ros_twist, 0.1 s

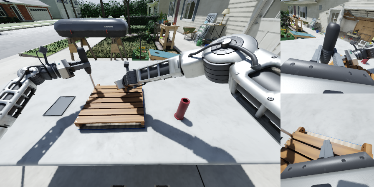R 612 113 69, 67 41 -62, 53 -85 0, 0. L 599 279 212, 65 -76 -1, -76 -65 0, 34. Base. Head 0 40. Camera 123 -1 406, 77 0 -64, 0 -100 0

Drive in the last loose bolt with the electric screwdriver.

right_twist: {linear: {x: 0.000, y: 0.000, z: 0.000}, angular: {x: 0.00, y: 0.00, z: 0.00}}
right_gripper: {position: 0.000}
left_twist: {linear: {x: 0.000, y: 0.000, z: 0.000}, angular: {x: 0.00, y: 0.00, z: 0.00}}
left_gripper: {position: 0.024}
cmd_vel: {linear: {x: 0.000, y: 0.000}, angular: {z: 0.00}}
head: {pan: 0.00, tilt: 0.00}
